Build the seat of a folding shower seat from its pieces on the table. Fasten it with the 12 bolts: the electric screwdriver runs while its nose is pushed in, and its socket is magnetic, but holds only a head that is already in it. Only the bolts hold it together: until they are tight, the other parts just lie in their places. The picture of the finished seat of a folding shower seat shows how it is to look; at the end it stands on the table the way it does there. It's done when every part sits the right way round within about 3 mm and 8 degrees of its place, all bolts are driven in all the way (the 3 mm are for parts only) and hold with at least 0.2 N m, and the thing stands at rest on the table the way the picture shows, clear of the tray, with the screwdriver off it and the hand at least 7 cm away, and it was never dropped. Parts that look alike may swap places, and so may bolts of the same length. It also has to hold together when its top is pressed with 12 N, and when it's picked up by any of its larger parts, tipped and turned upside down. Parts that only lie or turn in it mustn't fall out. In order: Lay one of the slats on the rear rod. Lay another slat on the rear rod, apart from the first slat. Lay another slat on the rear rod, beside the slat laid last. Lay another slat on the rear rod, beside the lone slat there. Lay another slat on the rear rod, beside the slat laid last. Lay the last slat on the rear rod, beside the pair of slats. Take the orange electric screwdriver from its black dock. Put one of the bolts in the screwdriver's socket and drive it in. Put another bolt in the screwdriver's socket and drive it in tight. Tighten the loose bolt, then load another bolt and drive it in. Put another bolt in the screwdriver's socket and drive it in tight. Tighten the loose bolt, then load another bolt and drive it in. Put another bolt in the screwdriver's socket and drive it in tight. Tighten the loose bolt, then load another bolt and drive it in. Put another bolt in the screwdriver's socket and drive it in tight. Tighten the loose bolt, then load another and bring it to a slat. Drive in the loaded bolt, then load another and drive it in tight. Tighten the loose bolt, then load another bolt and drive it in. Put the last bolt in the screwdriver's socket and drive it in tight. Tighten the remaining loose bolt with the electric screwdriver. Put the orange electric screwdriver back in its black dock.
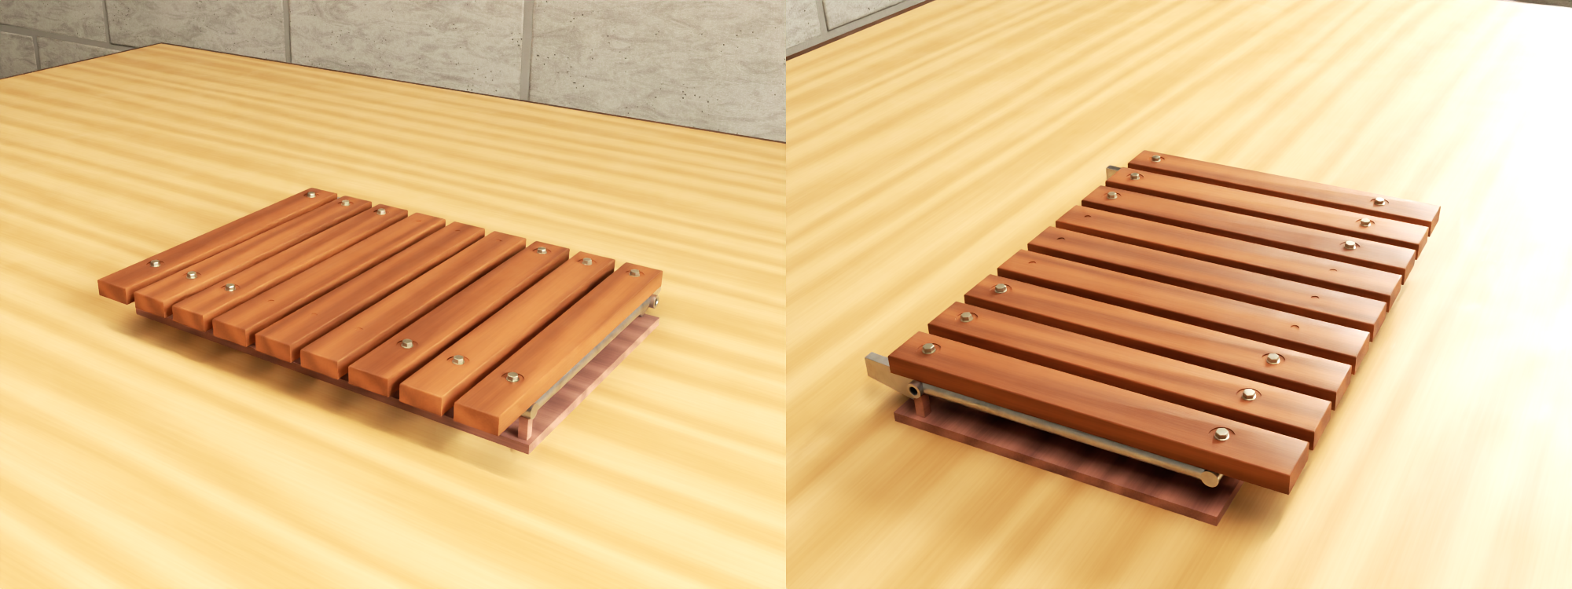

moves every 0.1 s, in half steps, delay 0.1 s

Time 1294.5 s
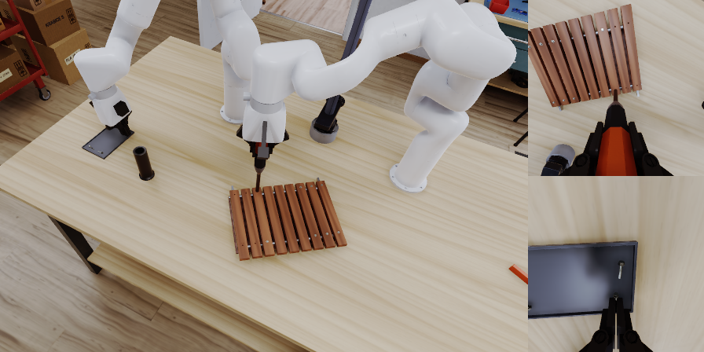C551 R398716469516599494551497586001e464586494 L512665407500600502400500503031e616585422

L500512500
hold
L502512500
hold
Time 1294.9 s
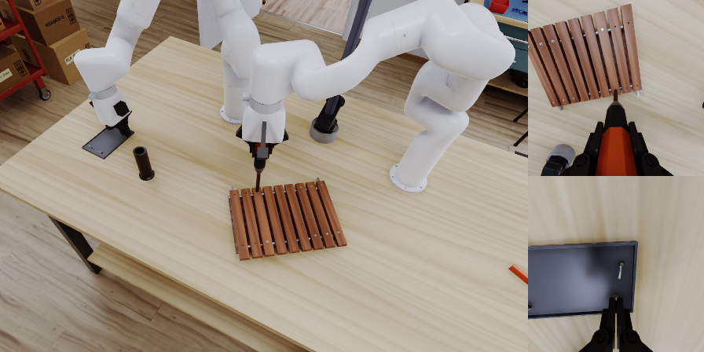C551 R398716469516599494551497586001e464586494 L512666407500600502400500503031e616585422

L502512500
hold
L500512498
hold
